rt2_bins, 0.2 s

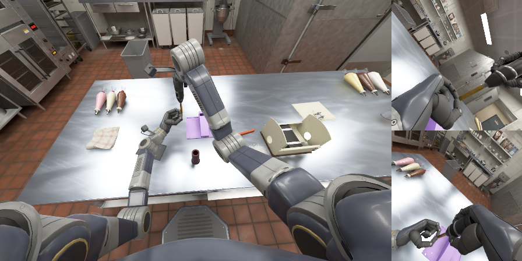R 571 28 311, 3 2 -100, 99 17 3, 27, tips 16 28 123, 24 70 125, 6 70 124, -10 43 56, -22 42 51. L 581 25 185, 18 -96 22, -98 -19 -3, 0, tips 18 -38 106, 19 -50 108, 7 -45 63, -10 -43 56, -22 -42 51. Base. Camera 108 -5 672, 59 -4 -80, -7 -100 0

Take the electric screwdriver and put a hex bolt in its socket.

0 128 129 129 129 129 128 222 128 128 128 128 128 128 128 128 128 128 128 128 128 128 128 128 128 125 128 128 128 254 128 128 128 128 128 128 128 128 128 128 128 128 128 128 128 128 128 128
